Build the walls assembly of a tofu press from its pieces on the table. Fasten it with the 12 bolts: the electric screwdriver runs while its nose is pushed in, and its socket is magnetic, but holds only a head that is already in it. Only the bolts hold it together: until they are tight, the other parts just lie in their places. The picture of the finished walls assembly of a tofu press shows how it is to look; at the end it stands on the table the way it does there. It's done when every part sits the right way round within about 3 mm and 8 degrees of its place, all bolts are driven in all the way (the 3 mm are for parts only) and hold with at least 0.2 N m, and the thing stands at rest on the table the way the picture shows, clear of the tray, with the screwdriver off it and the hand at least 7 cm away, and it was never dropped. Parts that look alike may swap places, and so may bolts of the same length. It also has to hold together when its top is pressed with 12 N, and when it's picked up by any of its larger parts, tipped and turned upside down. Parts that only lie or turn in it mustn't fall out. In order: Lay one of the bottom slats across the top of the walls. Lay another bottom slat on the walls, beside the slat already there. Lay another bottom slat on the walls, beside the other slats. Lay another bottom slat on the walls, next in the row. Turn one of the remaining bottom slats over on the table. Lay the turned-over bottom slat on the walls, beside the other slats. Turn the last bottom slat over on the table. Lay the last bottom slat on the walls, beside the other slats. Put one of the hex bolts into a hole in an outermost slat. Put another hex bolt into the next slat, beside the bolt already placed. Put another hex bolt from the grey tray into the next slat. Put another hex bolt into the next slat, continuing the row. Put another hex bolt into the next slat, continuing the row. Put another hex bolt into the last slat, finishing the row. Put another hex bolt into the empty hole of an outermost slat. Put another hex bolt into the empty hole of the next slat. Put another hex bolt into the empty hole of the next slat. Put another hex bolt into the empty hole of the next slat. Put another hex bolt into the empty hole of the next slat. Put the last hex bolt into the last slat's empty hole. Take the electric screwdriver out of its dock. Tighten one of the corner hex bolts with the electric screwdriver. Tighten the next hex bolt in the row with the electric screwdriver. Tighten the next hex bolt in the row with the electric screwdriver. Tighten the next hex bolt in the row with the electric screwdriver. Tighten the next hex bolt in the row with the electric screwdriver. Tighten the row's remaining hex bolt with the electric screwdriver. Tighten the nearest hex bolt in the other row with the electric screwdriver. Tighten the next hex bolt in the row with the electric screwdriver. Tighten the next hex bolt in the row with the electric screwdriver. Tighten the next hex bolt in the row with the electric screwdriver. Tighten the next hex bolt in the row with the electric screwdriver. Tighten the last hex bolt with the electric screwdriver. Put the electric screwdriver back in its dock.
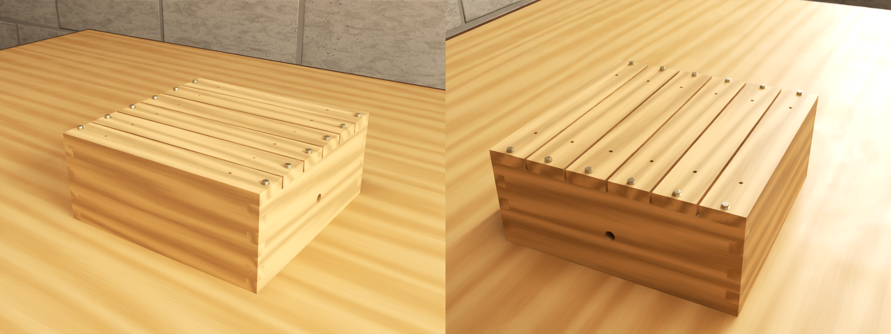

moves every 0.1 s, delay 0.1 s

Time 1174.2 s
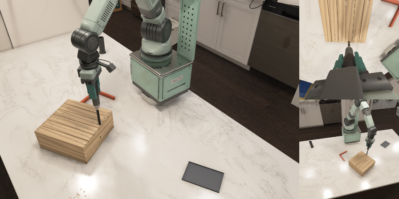C538 R446663462502600500517500598034e486555512

hold
R500504500
hold
hold
